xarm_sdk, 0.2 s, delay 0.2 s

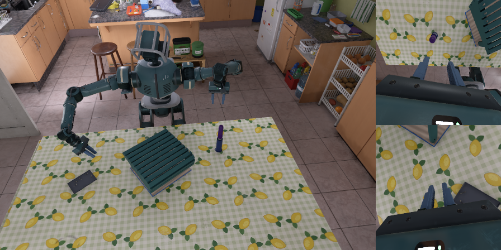R 465 -412 124, 9 55 -83, 99 -15 1, 20. L 388 352 404, 0 0 -100, -18 -98 0, 46. Base. Camera 1468 93 1283, -72 6 -70, 9 100 -2
right.set_servo_cartesian([465.5, -411.8, 124.4, 179.5, -34.2, 81.9])
right.set_gripper_position(153)
left.set_servo_cartesian([388.3, 351.6, 404.2, 180.0, -0.2, -10.5])
left.set_gripper_position(353)
base.move(0.0, 0.0, 0.0)

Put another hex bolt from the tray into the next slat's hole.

right.set_servo_cartesian([467.6, -504.7, 85.3, 180.4, -36.7, 64.8])
left.set_servo_cartesian([388.6, 351.6, 404.0, 180.0, -0.2, -10.5])
base.move(0.0, 0.2, 0.0)
